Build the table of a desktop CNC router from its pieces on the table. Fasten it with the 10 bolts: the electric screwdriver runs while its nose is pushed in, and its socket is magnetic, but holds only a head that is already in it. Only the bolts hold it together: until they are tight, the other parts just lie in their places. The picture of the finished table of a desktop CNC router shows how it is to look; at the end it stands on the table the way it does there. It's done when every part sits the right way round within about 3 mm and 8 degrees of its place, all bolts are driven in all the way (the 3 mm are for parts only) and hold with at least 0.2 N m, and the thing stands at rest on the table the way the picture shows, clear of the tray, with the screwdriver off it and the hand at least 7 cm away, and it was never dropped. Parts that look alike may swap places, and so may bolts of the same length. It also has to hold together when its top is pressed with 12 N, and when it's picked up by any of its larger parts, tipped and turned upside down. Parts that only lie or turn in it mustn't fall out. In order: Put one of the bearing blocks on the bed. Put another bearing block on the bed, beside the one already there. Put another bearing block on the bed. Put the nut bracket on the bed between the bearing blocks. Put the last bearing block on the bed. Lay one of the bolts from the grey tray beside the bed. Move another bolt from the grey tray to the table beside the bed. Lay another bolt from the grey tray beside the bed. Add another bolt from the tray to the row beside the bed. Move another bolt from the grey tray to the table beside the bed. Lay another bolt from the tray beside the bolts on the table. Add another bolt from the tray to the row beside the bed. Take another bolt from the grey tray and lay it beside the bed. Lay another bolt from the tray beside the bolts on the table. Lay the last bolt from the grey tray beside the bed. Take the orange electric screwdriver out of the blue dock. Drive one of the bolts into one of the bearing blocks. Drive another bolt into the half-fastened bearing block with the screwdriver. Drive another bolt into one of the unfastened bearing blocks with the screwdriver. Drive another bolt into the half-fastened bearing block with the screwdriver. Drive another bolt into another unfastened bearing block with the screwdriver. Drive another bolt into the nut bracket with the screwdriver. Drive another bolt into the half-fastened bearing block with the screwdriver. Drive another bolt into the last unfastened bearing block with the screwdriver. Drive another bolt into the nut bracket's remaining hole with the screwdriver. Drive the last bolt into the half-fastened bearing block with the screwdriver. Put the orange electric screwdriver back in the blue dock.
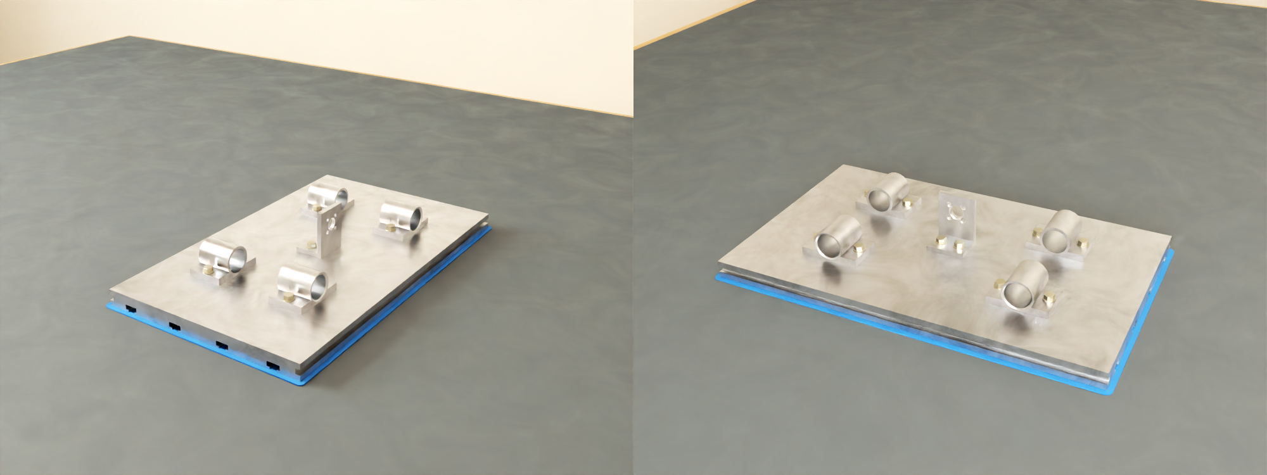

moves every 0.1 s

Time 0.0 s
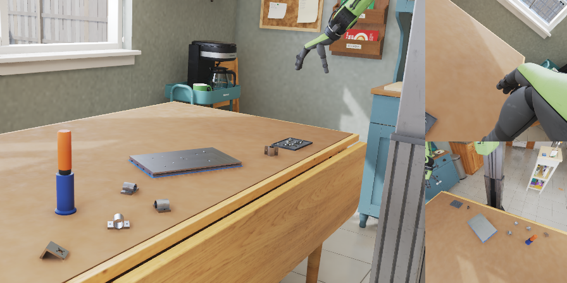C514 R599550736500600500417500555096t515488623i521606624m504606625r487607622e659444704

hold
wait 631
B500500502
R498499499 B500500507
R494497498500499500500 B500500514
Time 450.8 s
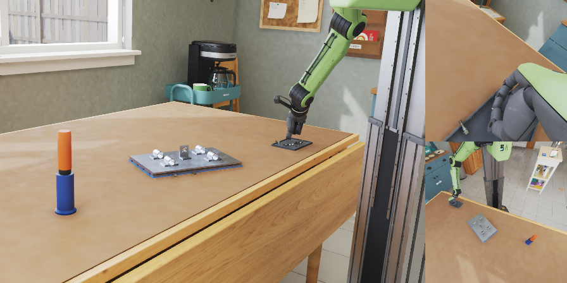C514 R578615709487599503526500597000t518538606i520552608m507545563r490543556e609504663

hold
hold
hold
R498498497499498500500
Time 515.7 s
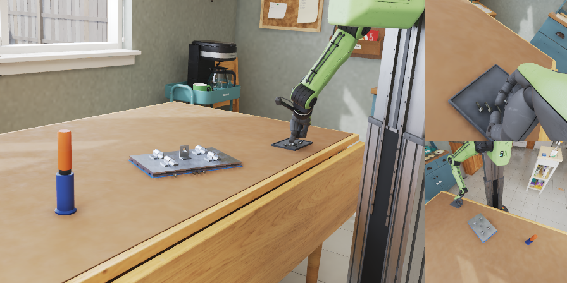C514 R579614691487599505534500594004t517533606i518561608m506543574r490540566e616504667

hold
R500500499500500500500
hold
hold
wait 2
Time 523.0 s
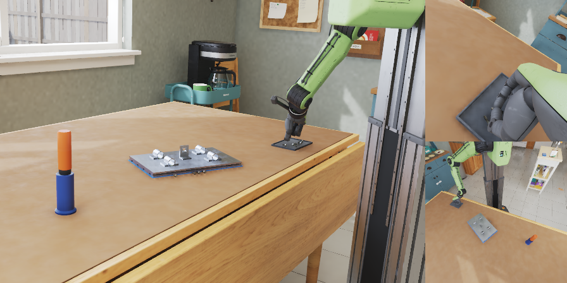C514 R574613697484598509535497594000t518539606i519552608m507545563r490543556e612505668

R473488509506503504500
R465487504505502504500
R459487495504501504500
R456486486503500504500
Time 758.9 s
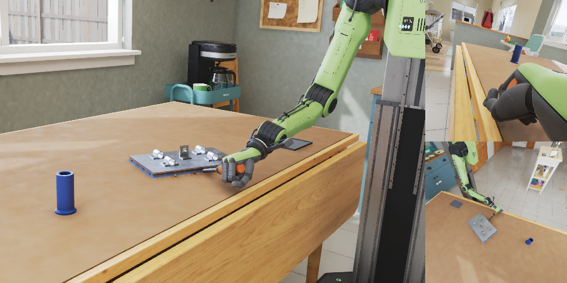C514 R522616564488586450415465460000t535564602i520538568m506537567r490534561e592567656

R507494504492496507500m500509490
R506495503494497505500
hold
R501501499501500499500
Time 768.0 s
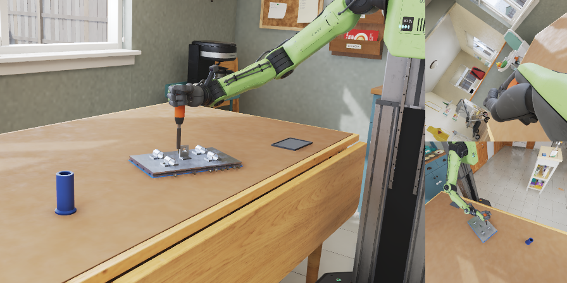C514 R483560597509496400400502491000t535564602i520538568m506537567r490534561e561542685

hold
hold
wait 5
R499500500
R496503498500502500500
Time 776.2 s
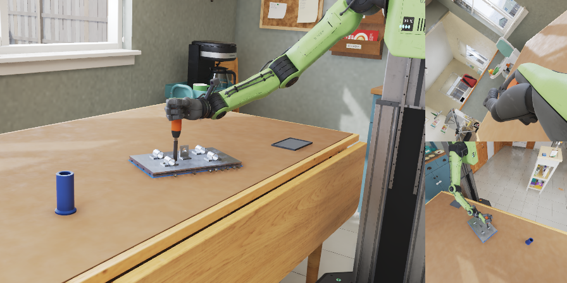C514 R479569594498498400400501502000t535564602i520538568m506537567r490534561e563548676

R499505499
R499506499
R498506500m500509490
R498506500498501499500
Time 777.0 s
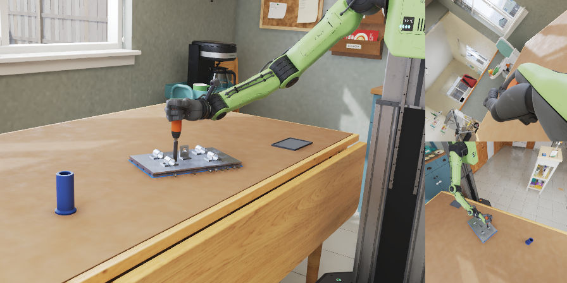C514 R480570594498498400400501502000t535564602i520538568m505537567r490534561e563548676

hold
R498506500i502508489
hold
hold
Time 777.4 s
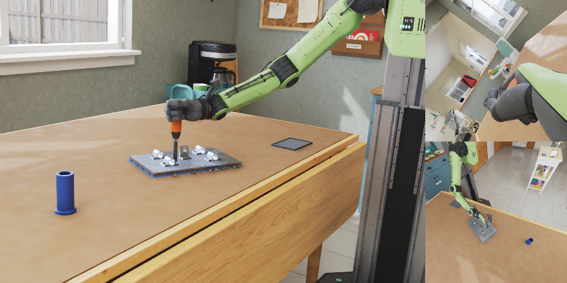C514 R479570594498498400400501502000t535564602i520538568m506537567r491534561e563548676

R499506499
hold
hold
Ri501509489
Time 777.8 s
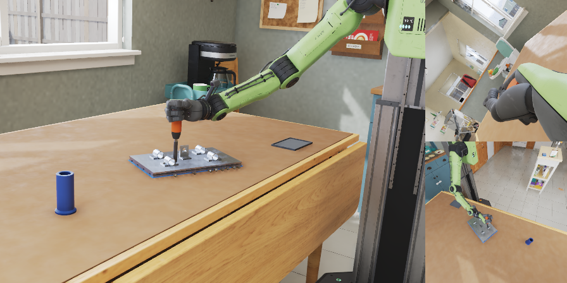C514 R480571594498498400400501502000t535564602i520538568m506537567r490534561e564548675

hold
Rr500508493
hold
hold
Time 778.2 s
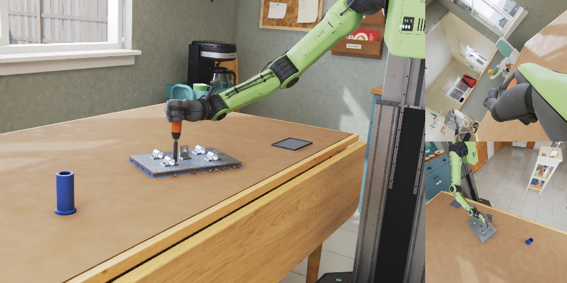C514 R480571594498498400400501502000t535564602i520538568m506537567r491534561e564548675

hold
Rr499508494
R497505499
Ri501509489
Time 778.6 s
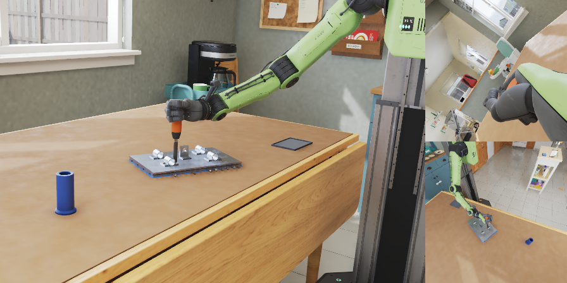C514 R480571594498498400400501502000t535564602i520538568m506537567r491534561e564548675

hold
hold
hold
hold
hold
Rm499509490
hold
hold
Rm500509490
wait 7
Rr499508494
hold
hold
Rm501509490
Ri501509490
hold
hold
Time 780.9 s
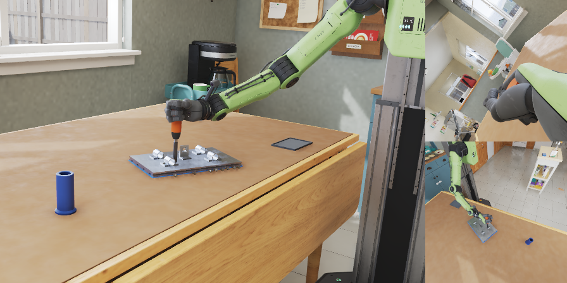C514 R479571594498498400400501502000t535564602i520538568m506537567r490534561e564548675

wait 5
Ri501509489m500509491
hold
hold
Rm499509490
hold
hold
hold
Rm500509490
hold
hold
hold
hold
R498503500
R498501501
R498499501498500499500i502508489m501509490
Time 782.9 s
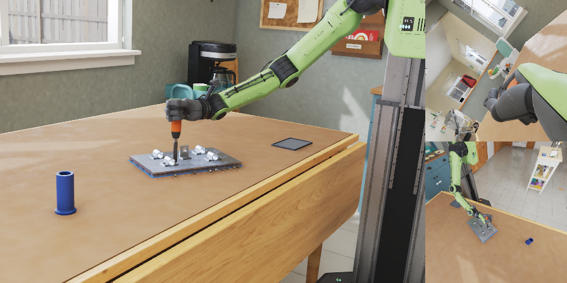C514 R479570594498498400400502502000t535564602i520538568m505538567r490534561e563548676

R499497501499499499500r500508493
R500495501
R500492500499499500500
R502488500499498500500
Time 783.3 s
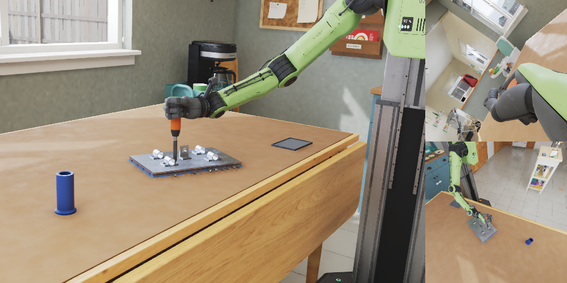C514 R479568595499496400400503500000t535564602i520538568m506537567r491534561e563547677

R504488500500498500500
R504488501501498500500m500509490
R504487502501497500500
R505485502501496500500
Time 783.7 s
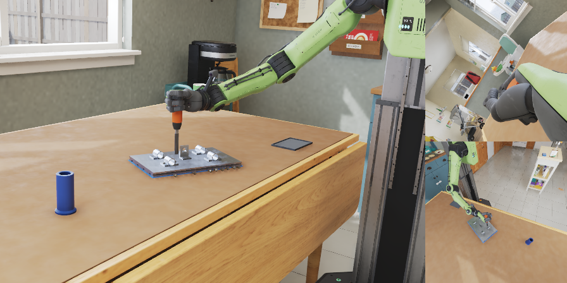C514 R481563595503497400400503497000t535564602i520538568m506537567r491534561e562545681

R506484502501496500500
R508489497502497501500
R511501491504499503500i501509489
R515510485506501505500
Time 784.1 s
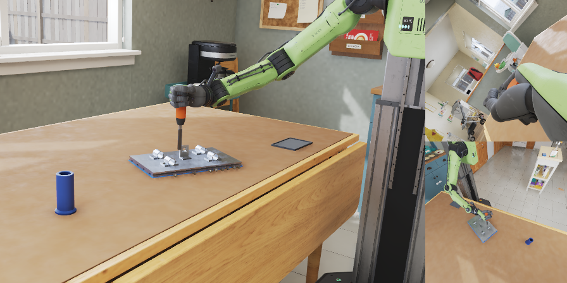C514 R484560594506499400400501494000t535564602i520538568m506537567r491534561e562543684

R518514481508502506500
R523516477510502507500m499509489r499508493
R528517475512502508500
R532516473513501509500
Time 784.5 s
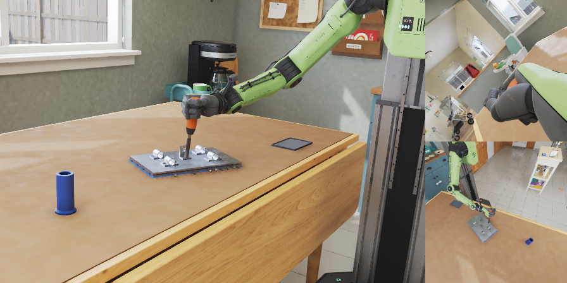C514 R493568585503513401400491496000t535564602i520538568m505537567r490534561e567549682

R535515473515501510500
R536514475516500510500m500509490
R536512477516500509500
R537510480516499509500
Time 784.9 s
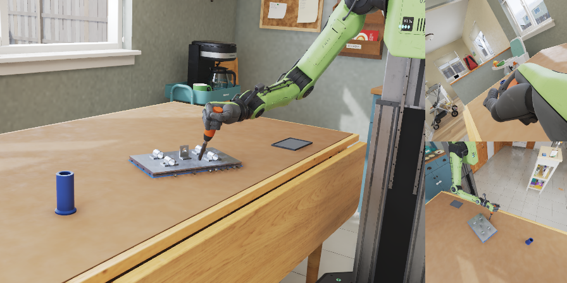C514 R510575573498536407403476493000t535564602i520538568m505537567r490534561e577557678

R538509482516498509500
R539507484516497509500
R539504486516497509500m501509490
R538502488516496508500
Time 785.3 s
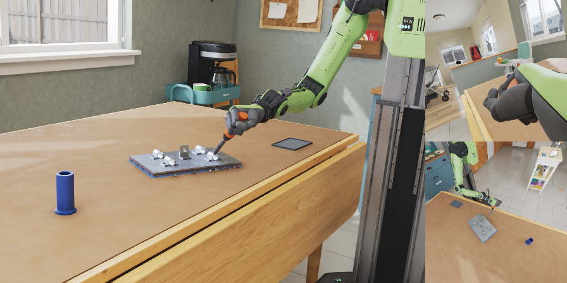C514 R525579566494556417408465483000t535564602i520538568m505537567r490534561e588563674

R537501490515496507500
R533500492514496507500
R529499495512495507500
R525498497511496506500
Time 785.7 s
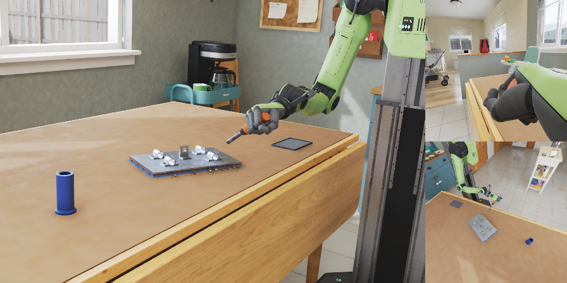C514 R538579564492569428413460471000t535564602i520538568m506537567r490534561e597567670

R523497498510496504500
R520497498508496504500m500509490
R517498499507497503500
R511498499505498502500
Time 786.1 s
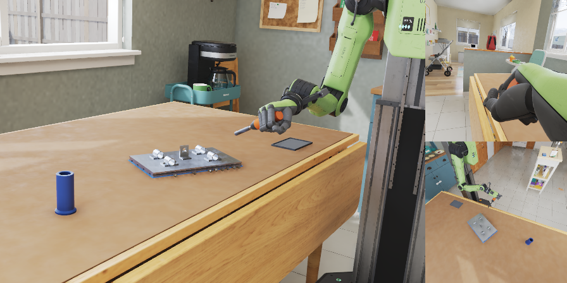C514 R545579564491576436417459462000t535564602i520538568m506537567r490534561e604568668

hold
hold
hold
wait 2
R501502501
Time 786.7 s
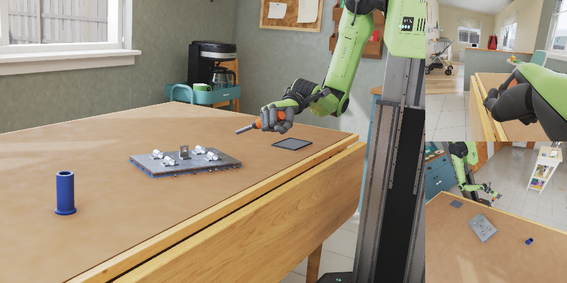C514 R546579564491577436417459462000t535564602i520538568m506537567r490534561e605569667

R500509501e500510501
R500517500e499520500
R500522500i501508489e499526499
R500523500e499526500
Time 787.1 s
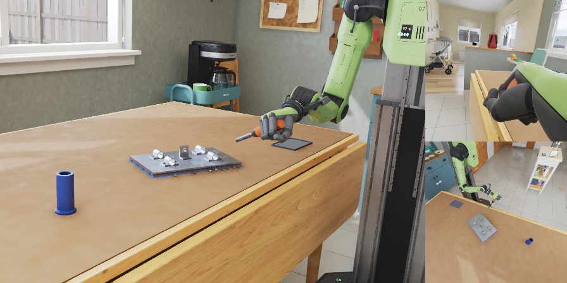C514 R546586564491577436417459462000t535564602i520538568m506537567r490534561e605575668

R500522500m499509490e499524500
R500516500e499519500
R500507500
hold
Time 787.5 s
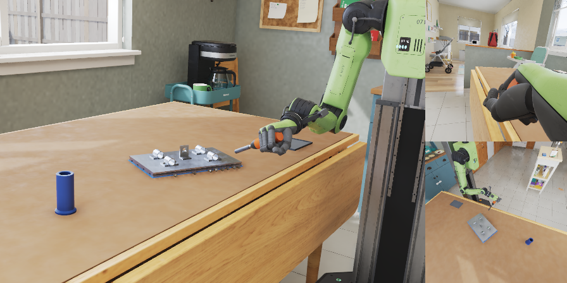C514 R546593564491577436417459462000t535564602i520538568m505537567r490534561e605583667

Rm500509490r500508494
hold
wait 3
Rm501509490
R500500501
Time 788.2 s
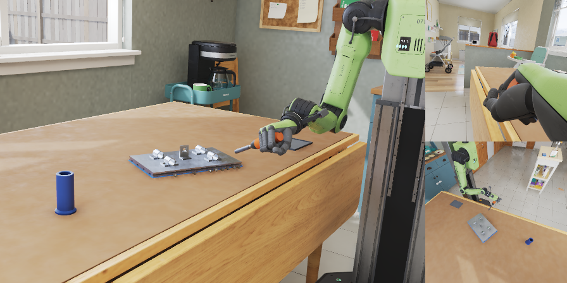C514 R546593564491577436417459462000t535564602i520538568m506537567r491534561e605583667

R500506503503500500500r499508493
R500512505505500498500
R501517507507501497500
R502521508508501497500
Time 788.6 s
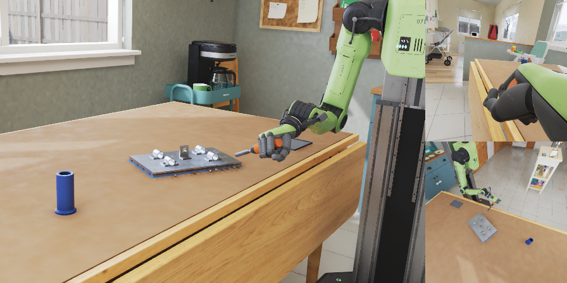C514 R546599566493581442416464460000t535564602i520538568m506537567r490534561e605583668

R502524510509501496500
R503524511510501496500
R503521511510501496500
R502519511509501497500
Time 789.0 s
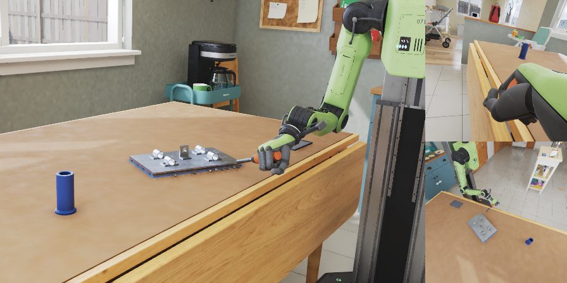C514 R548609571498588453414475456000t535564602i520538568m506537567r490534561e606583668

R502516510507501497500m500509491
R501513508506501498500
R500508505504500499500
hold
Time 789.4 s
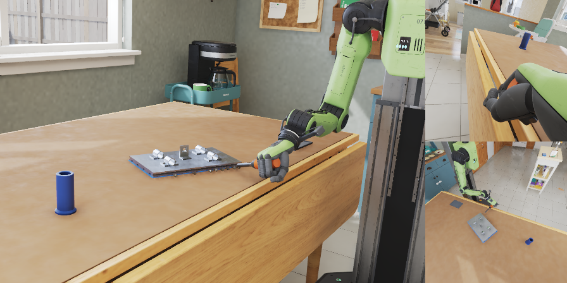C514 R548615574500591459413480455000t535564602i520538568m506538567r490534561e607583669

Rm499509490
hold
hold
Rm500509490
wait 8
Rm501509490
hold
hold
hold
hold
hold
R500499502499500501500
R499499505497500503500
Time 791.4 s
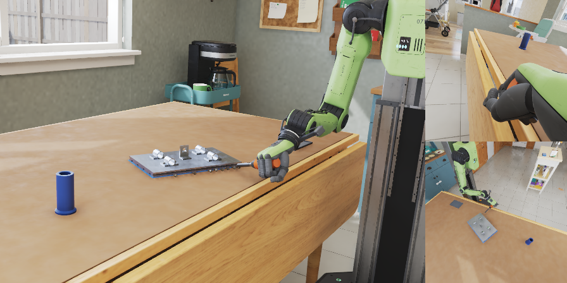C514 R548614574499591458413479455000t535564602i520538568m506537567r490534561e607583670

R499499506496499504500
R500501505497499503500
R500502503m500509489
R499502501499500501500
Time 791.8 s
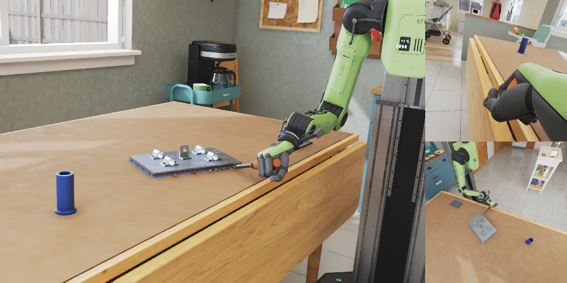C514 R548615576497589454414474456000t535564602i520538568m506537567r490534561e607582674

R499502501i501509489
R498502502
R498501503m499509490
Rr500508493
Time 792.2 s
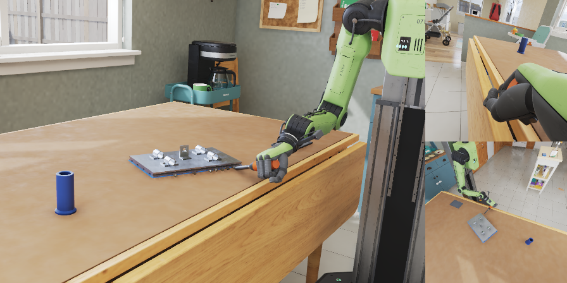C514 R547616576497588453414473456000t535564602i520538568m505537567r490534561e607582674

R499500502
hold
R499501501m500509490
hold
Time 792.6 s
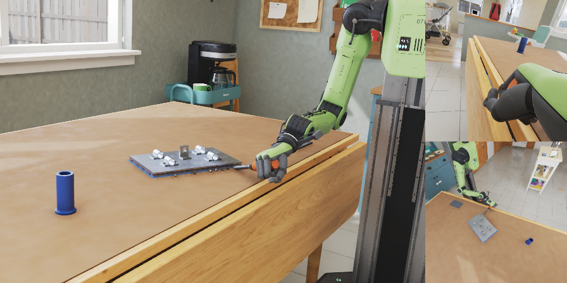C514 R547616577496588453414473456000t535564602i520538568m505537567r491534561e607581675

hold
hold
hold
hold
Rm501509490
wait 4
Rm500509490r499508493
R499499502
R497499505500501500500
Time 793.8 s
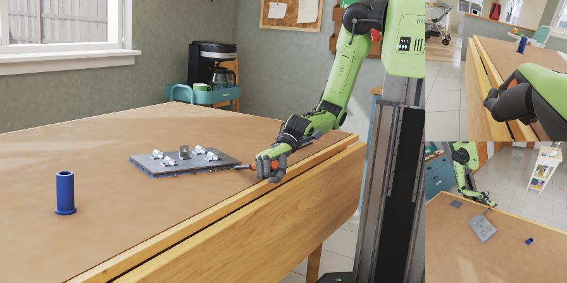C514 R547616577496588454414473456000t535564602i520538568m506537567r491534561e606581675

R497500505i502509489
R499500503
R498503501503501499500r499508494
R497507499507502496500
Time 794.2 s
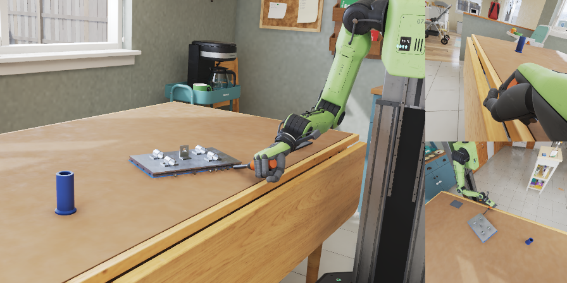C514 R546617578496589455414474456000t535564602i520538568m506537567r491534561e605581676

R497508499508502496500
hold
R503499501499499501500
R506494502493498504500m499509490
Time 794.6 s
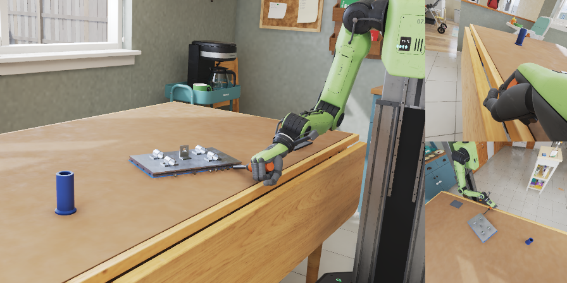C514 R544618578498592460412479457000t535564602i520538568m506537567r490534561e604582673

R508492504489496507500
R511491506488494509500
R510494505491494507500i501509489
R507497503495497504500
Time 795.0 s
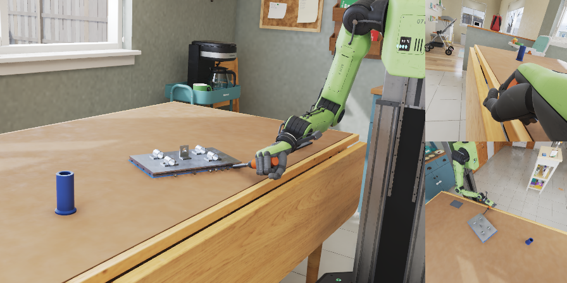C514 R547614579493584447418464455000t535564602i520538568m505537567r490534561e606580681

R501502500501501498500m500509490
R495507496508505493500
R496507494508505493500
R500503496504502496500r500508493
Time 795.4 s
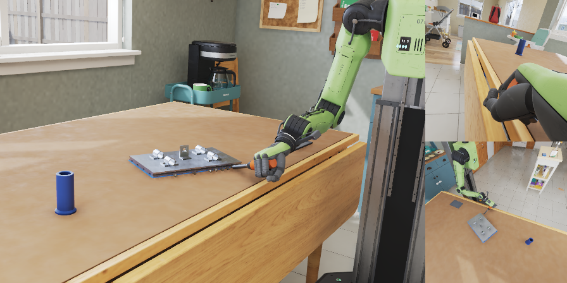C514 R546616578495588452415471456000t535564602i520538568m505537567r490534561e605581677

R502498497
R503495495
R504493494
R506492495
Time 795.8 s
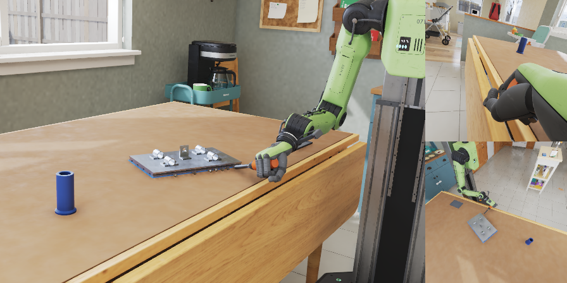C514 R547615576497588453414473456000t535564602i520538568m505537567r491534561e606582674

R507491497500500499500m501509490
R508490498
R508490500
R507490501
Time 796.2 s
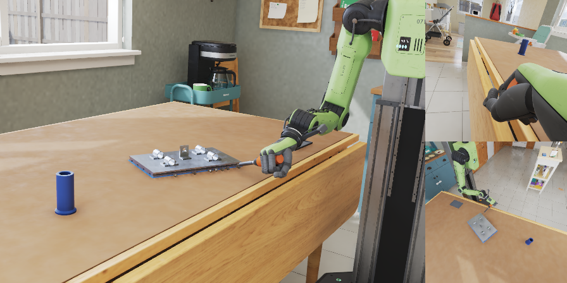C514 R551611576498588453414474456000t535564602i520538568m506537567r491534561e609582674

R505493501501499500500
Rm500509490
hold
hold
hold
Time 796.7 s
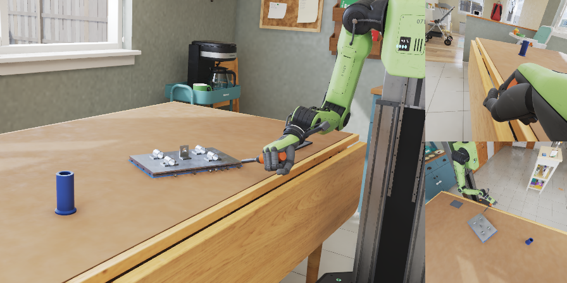C514 R552610576498588453414474455000t535564602i520538568m506537567r491534561e609582674

R499499501
hold
Rr499508493
hold
hold
Rm499509490
hold
hold
Ri501509489
hold
hold
hold
Rm501509491
hold
hold
hold
Rm500509490
hold
hold
hold
hold
hold
hold
hold
Rr500508493
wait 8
R500498500
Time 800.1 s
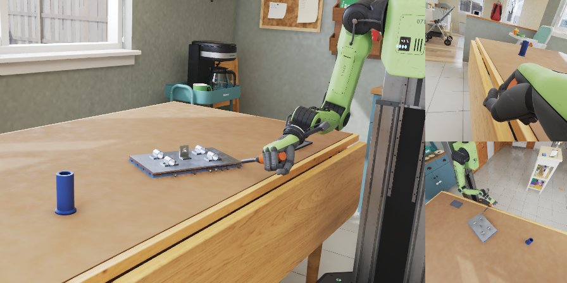C514 R552610576498588453414475455000t535564602i520538568m506538567r491534561e609582674

R500493500r499508493e499495501
R499485501e499487501
R499478501e499478501
R499473501m499509489e499473501
